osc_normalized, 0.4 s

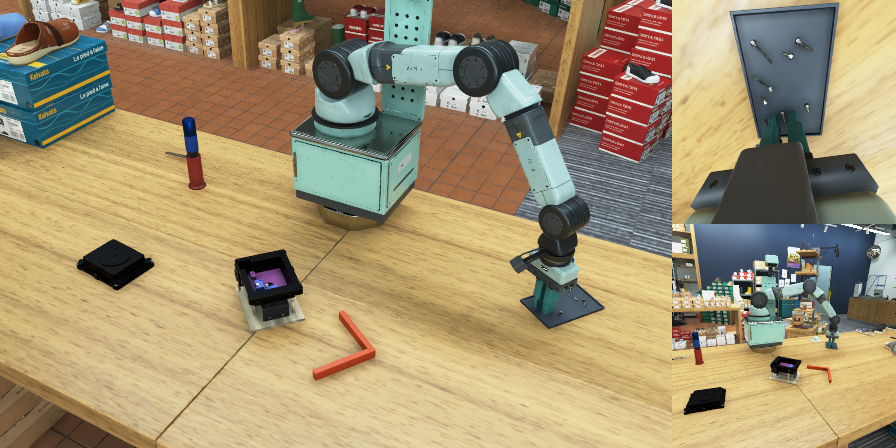R 153 530 15, 0 0 -100, 50 87 0, 14. Camera 1320 670 973, -72 -40 -57, -48 88 0

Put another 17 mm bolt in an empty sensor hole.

[-0.001, 0.004, 0.044, -0.016, 0.000, 0.007, 0.55]
